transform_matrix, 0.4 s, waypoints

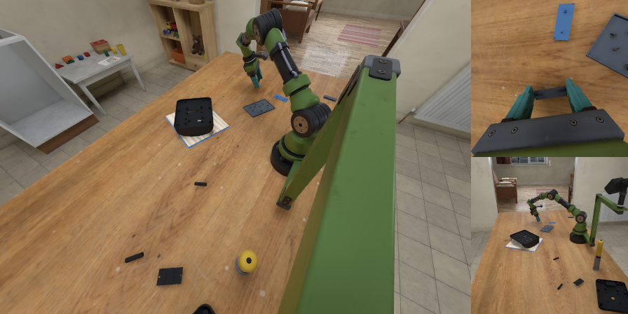R 338 -404 58, -36 -25 -90, -21 96 -18, 63. Camera 16 436 537, 29 -51 -81, -87 -49 0
matrix: -0.909 -0.212 -0.359 0.338 -0.126 0.961 -0.248 -0.404 0.397 -0.180 -0.900 0.058; gripper: 0.063

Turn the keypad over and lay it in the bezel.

matrix: -0.756 -0.405 -0.514 0.336 -0.216 0.896 -0.388 -0.395 0.618 -0.182 -0.765 0.060; gripper: 0.057
